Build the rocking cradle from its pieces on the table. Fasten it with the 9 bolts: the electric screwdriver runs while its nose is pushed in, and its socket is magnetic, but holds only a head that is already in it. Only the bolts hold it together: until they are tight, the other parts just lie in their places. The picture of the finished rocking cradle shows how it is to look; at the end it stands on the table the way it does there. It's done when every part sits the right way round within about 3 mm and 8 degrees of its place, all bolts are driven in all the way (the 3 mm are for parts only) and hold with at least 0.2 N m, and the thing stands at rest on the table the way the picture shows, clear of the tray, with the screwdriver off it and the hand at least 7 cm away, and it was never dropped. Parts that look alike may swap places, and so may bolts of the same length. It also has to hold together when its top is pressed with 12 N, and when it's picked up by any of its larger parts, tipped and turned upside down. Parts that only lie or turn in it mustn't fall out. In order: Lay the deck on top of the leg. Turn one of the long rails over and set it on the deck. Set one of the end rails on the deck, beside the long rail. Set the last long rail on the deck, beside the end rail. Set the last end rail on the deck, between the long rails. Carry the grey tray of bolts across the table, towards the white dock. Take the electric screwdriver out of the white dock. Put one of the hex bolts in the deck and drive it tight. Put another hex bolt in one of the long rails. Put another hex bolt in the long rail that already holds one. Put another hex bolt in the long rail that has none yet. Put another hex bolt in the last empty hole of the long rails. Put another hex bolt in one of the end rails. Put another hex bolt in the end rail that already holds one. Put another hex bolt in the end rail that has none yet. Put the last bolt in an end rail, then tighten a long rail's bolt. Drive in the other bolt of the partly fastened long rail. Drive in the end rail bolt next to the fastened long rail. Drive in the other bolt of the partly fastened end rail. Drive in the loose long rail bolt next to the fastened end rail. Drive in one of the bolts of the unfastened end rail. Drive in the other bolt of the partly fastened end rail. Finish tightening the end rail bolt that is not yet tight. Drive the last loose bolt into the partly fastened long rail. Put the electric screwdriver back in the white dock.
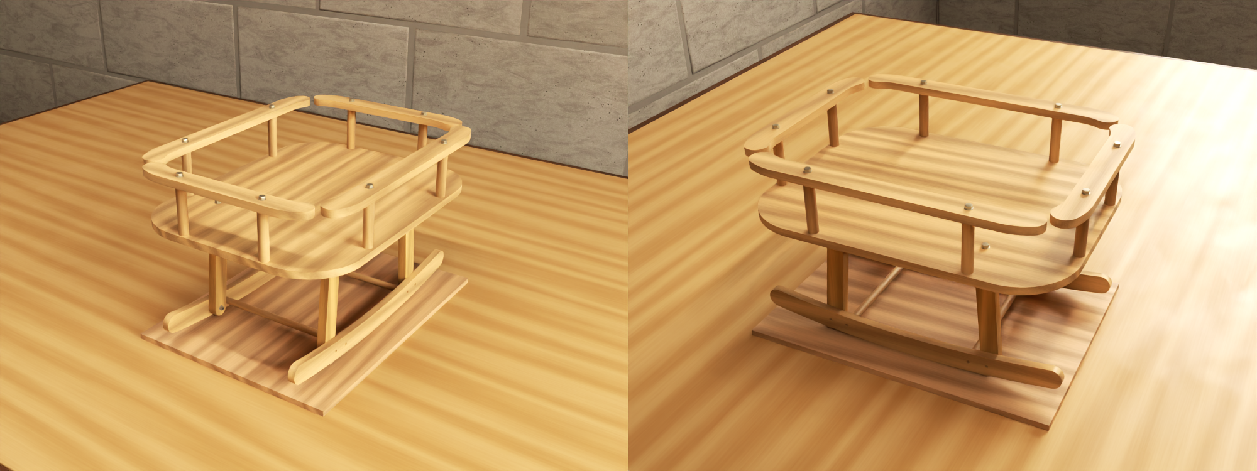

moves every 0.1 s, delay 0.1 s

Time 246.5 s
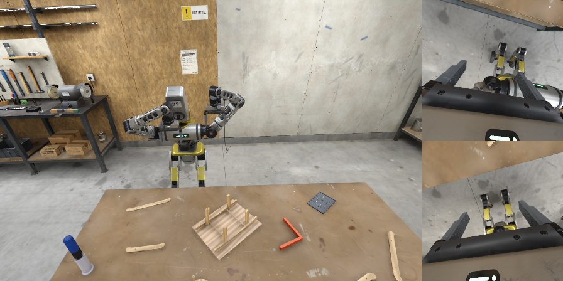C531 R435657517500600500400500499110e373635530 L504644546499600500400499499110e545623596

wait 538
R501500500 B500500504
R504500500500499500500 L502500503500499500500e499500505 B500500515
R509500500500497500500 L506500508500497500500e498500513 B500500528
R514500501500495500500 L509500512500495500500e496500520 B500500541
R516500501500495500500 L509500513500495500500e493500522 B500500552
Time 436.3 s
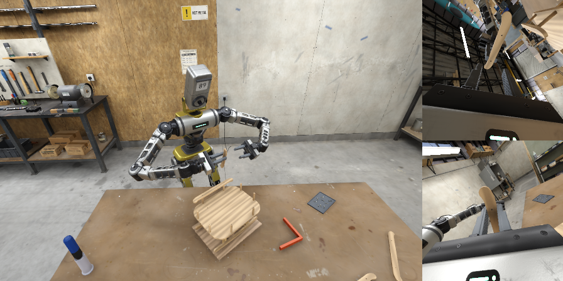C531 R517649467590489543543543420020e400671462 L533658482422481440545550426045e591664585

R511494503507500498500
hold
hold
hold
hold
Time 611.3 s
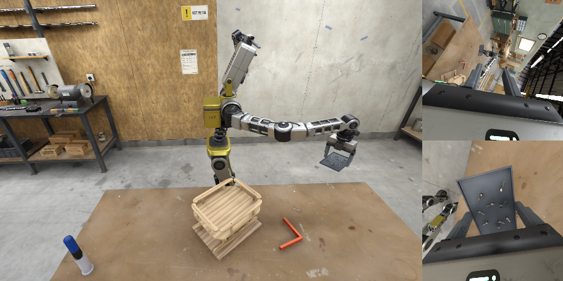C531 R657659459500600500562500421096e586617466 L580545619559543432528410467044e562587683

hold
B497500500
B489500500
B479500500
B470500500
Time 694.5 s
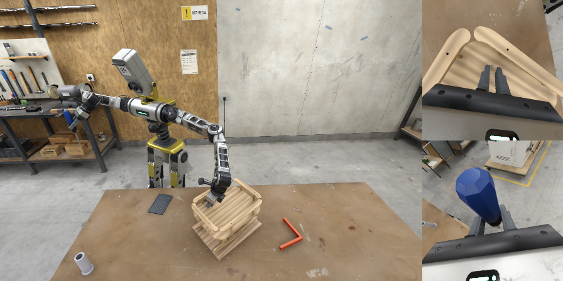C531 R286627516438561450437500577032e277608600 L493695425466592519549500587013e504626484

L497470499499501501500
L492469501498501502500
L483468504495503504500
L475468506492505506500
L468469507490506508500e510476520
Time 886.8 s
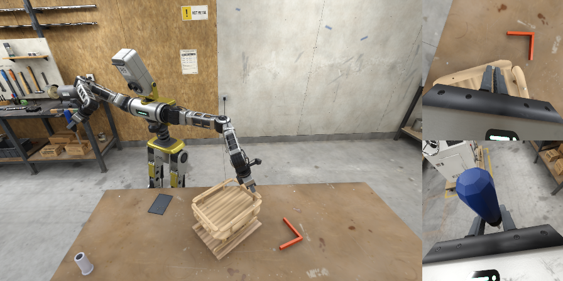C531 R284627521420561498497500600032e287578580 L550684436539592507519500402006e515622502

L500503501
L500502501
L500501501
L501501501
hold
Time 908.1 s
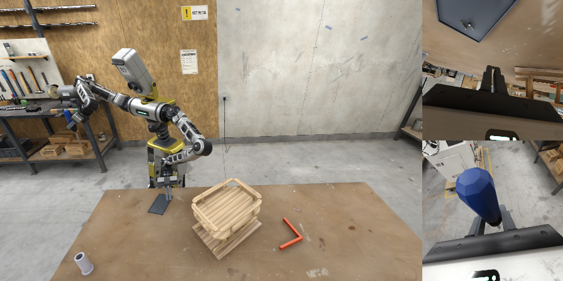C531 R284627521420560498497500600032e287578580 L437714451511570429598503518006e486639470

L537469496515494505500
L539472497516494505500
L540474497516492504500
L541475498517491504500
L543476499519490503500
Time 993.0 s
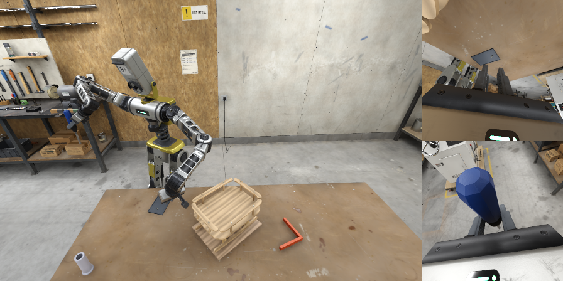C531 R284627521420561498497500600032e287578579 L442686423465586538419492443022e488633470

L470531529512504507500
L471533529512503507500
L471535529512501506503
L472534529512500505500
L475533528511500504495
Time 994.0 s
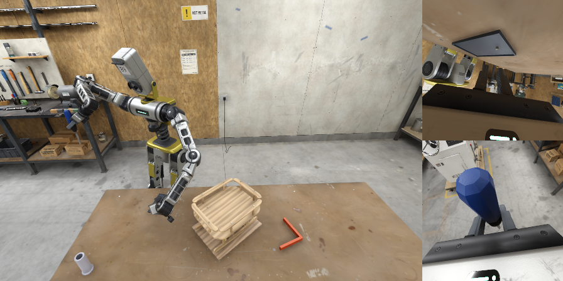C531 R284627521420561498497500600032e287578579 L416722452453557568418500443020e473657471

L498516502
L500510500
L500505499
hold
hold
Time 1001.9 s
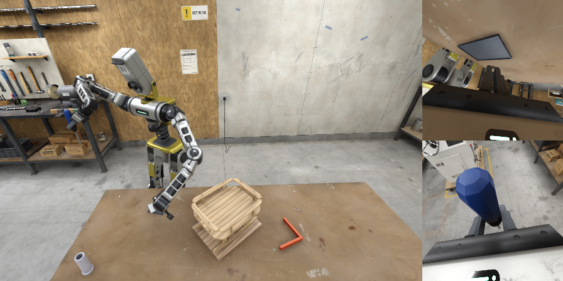C531 R284627521420560498497500600032e287578579 L420716445466573559418508443006e475652470

L524463475487498482500
L526463477488498484500
L528463477489497485500
L529463477489497486500
L530465478488497487500
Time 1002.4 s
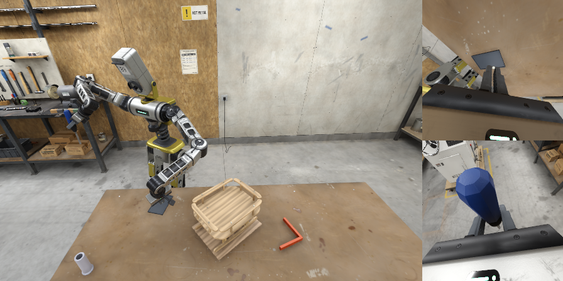C531 R284627521420561498497500600032e287578579 L433695431490592538426518436006e482638467

L533467479487496487500
L538468479487495487500
L542472480486494487500
L543478481484493487500
L545486481482493487500
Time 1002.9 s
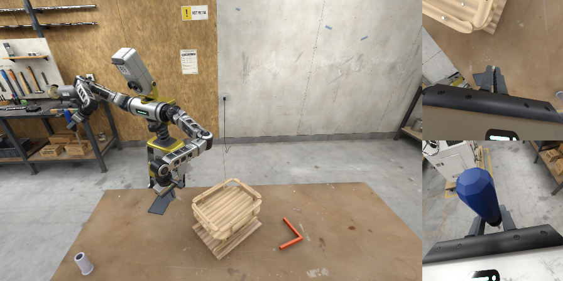C531 R284627521420561498497500600032e287578579 L454678419511599512437516424006e490628470

L548493481481492487500
L544502485483493488500
L535510490486494490500
L524515494490496493500
L514517497493498496500
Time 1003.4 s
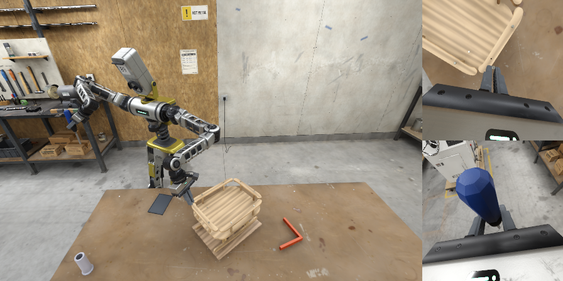C531 R284627521420561498497500600032e287578579 L476678411532594485450503414006e499623478

L507514499
L504509500499499500500
L502505501
hold
hold
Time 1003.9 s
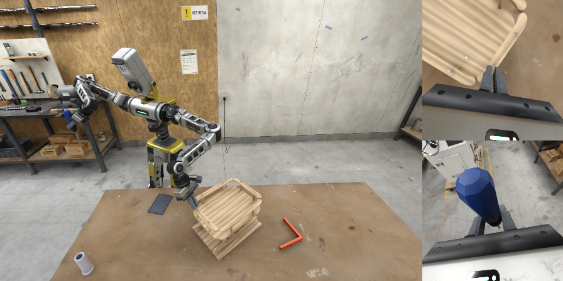C531 R284627521420561498497500600032e287578579 L479684410534592481451500413006e501623479

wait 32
L500501500
L500503500
L500504501
L501503501
L502502500
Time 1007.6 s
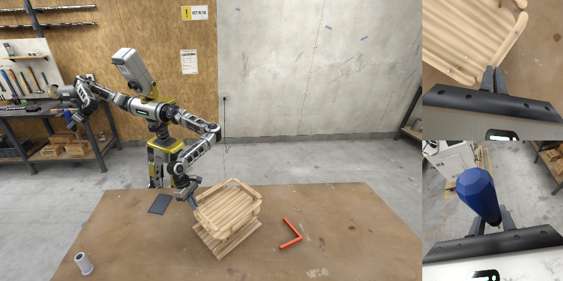C531 R284627521420561498497500600032e287578579 L479685410534592481451500413006e501624479

L501502500
L500502500
hold
hold
hold
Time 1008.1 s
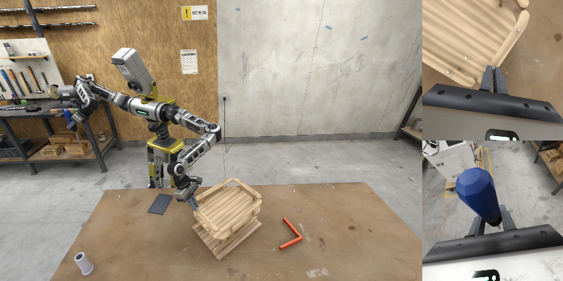C531 R284627521420561498497500600032e287578579 L479685410534592481451500413006e501624479

hold
hold
hold
hold
hold
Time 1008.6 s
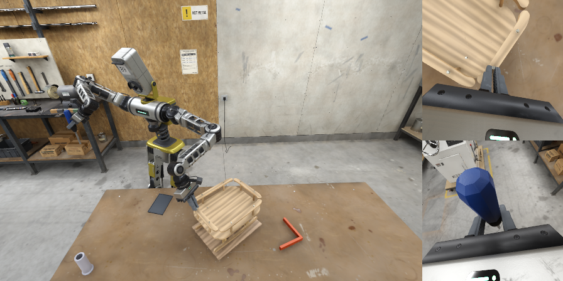C531 R284627521420561498497500600032e287578579 L479685410534592481451500413006e501624479

hold
hold
hold
L501501500
hold
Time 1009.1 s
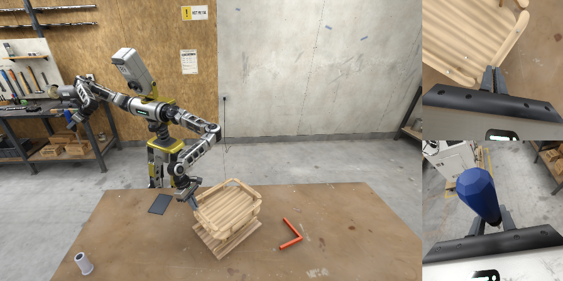C531 R284627521420561498497500600032e287578579 L479685410534592481451500413006e501624479

hold
hold
hold
L500500500500500500515
L500500500500500500507
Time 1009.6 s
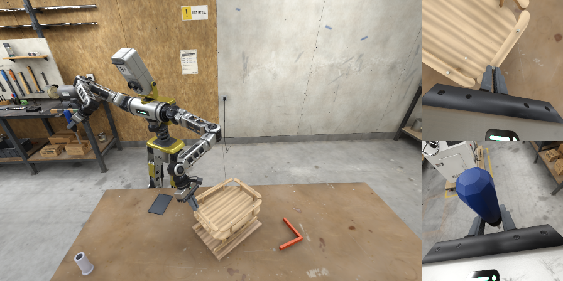C531 R284627521420561498497500600032e287578579 L479686410534592481451500413006e501624479

hold
hold
hold
hold
hold
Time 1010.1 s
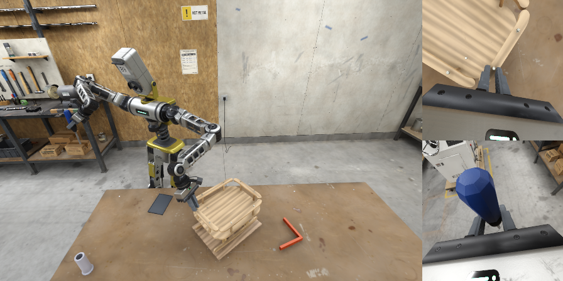C531 R284627521420561498497500600032e287578579 L479686410534592481451500413013e501624479

hold
hold
hold
hold
hold
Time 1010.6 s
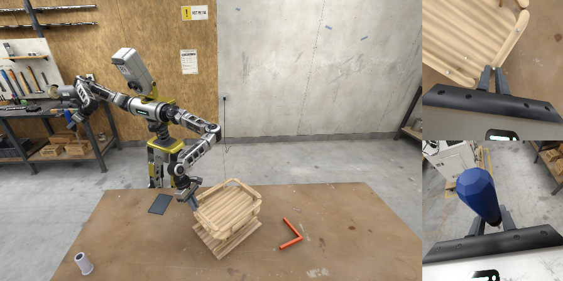C531 R284627521420561498497500600032e287578579 L479686410534592481451500413013e501624479

hold
hold
hold
hold
hold
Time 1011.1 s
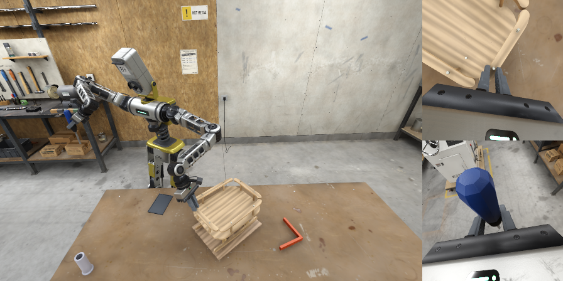C531 R284627521420561498497500600032e287578579 L479686410534592481451500413013e501624479

hold
hold
hold
hold
hold
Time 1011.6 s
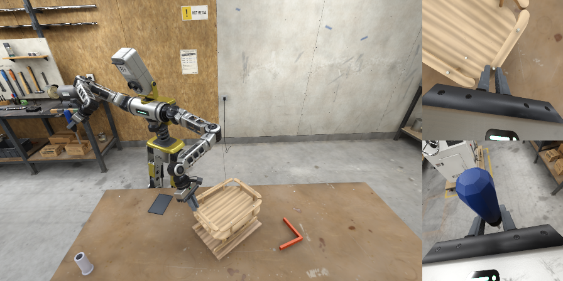C531 R284627521420561498497500600032e287578579 L479686410534592481451500413013e501624479

hold
hold
hold
hold
hold
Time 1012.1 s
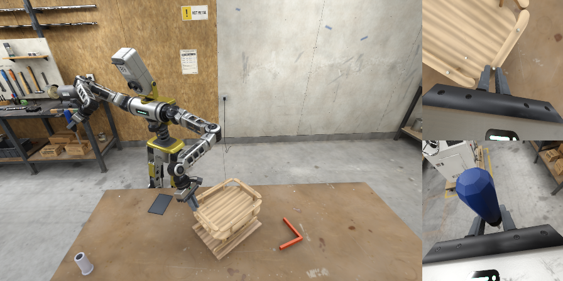C531 R284627521420561498497500600032e287578579 L479686410534592481451500413013e501624479

hold
hold
hold
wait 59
L500496500
L499492501
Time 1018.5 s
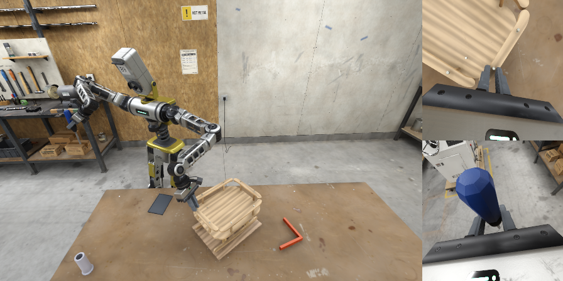C531 R284627521420561498497500600032e287578579 L479686410534592481451500413013e501624479

L496485502499502502500
L491480503498504504500
L484474506497507507500
L477470509497509511500
L471469511496512514500
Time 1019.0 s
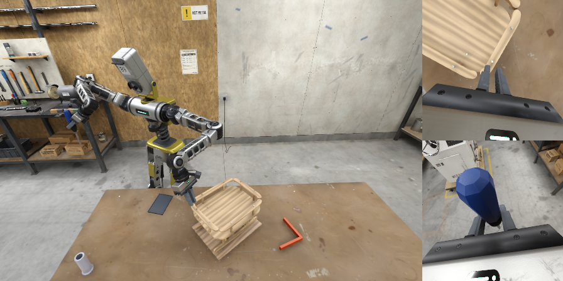C531 R284627521420561498497500600032e287578579 L475677412526594477446494416013e504620482

L466470513495514516500
L464470514495515517500e511491519
L463469514494515517500
L462469515494515517500
L462469515495515518500
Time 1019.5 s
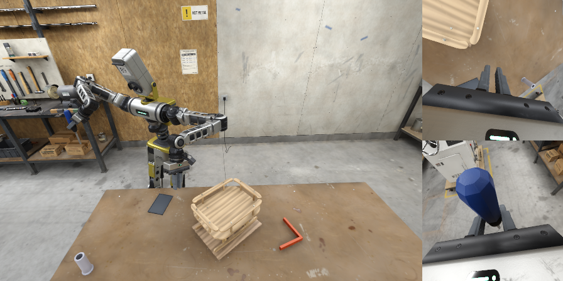C531 R284628521420561498497500600032e287579580 L456659419491593466432469434013e510614492

L463468514495515518500
L463467513495515517500e504501508
Re500498500 L462466515494515517500
L461464518494515518500e502503503
L463465518495515518500
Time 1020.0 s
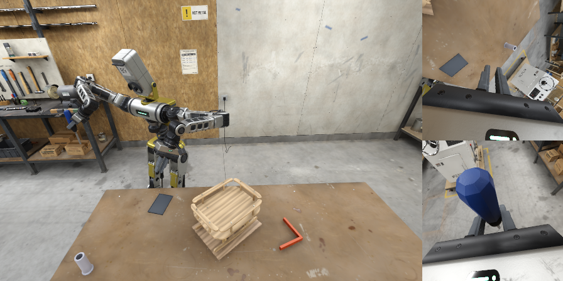C531 R284627521420561498497500600032e287579580 L436641428452580465431441459013e512612497

L464468518495515517500
L464468518495515517500
L465467518494515517500
L469471517495513515500
L475476514496511513500
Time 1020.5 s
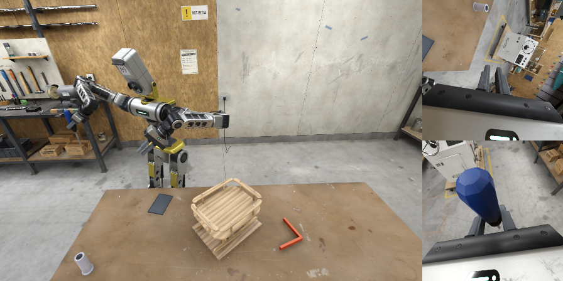C531 R284627521420561498497500600032e287578580 L416622439420556477446417484013e512614496

L482483509497508509500
L489489505498505506500
L495494502
L499498501
hold
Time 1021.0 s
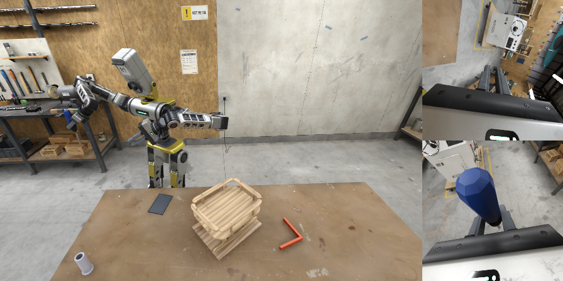C531 R284627521420561498497500600032e287578580 L407614444411542486458409494013e510615493

hold
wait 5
L501500500 B500500502
R502499498500499500500 L503500500500499500500 B500500507
R503499494 L507500500 B500500513
R505499491500498500500 L510500501500498500500 B500500519
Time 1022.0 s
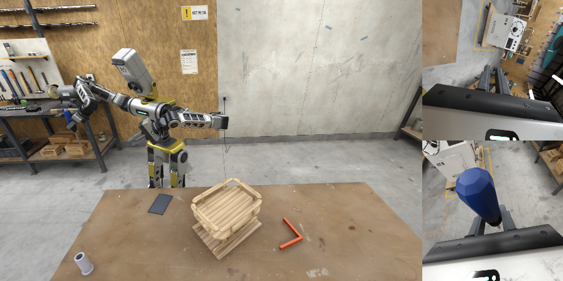C531 R285627519421561496496500600032e287578578 L408614444411542484458409493013e511615494

R506499490500497500500 L511500501500497500500 B500500525
R506499490500497500500 L511500501500497500500 B500500531
R506499490500498500500 L511500502500498500500 B500500536
R506499490500498501500 L511500502500498500500 B500500541
R506499491499497501500 L510500502500498500500 B500500546
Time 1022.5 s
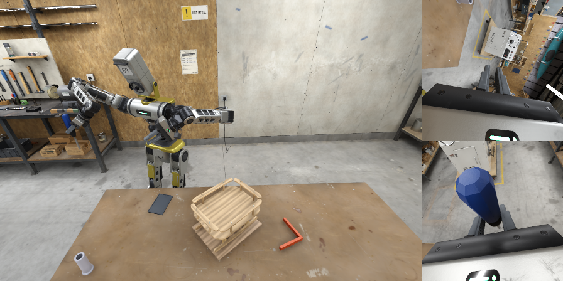C531 R293627502422561485481500598032e289577562 L427614446414542471460409487013e521614512

R506499492499497500500 L509500503500498500500 B500500551
R506499493500498500500 L509500504500498500500 B500500555
R507499493500498500500 L509500503500498500500 B500500560
R508499494500498500500 L509500503500498500500 B500500564
R507499495500498500500 L508500504500498500500e500503508 B500500568
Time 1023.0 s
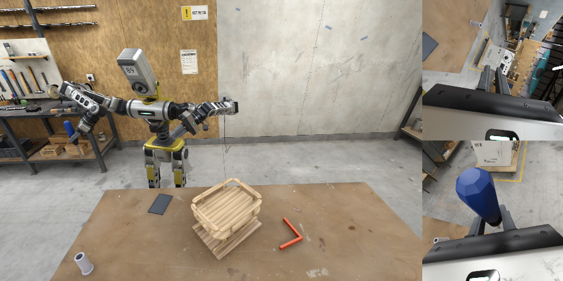C531 R313628477428560466458500591032e295576535 L456614455424542451464409478013e530613543

R506499495500498500500 L507500505500498500500 B500500571
R506499496500498500500 L505500504500498500500 B500500574
R506499497 L504500504 B500500576
R505499498500499500500 L504500504500499500500 B500500578
R504499499500498500500 L504500504 B500500580
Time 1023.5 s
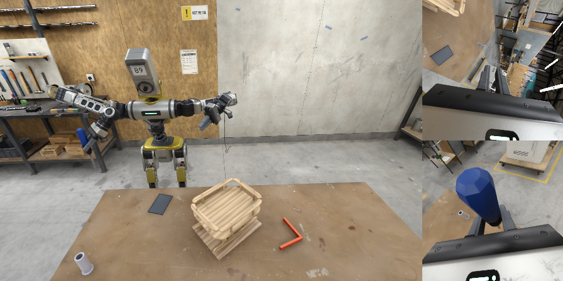C531 R345627453442561446432500573032e311576504 L488614477442542430473409468013e530614583

R504499499 L503500503500499500500 B500500582
R504499499 L503500503 B500500583
R503499500 L502500503 B500500584
R502499501 B500500584
R501498501499499500500 B500500583
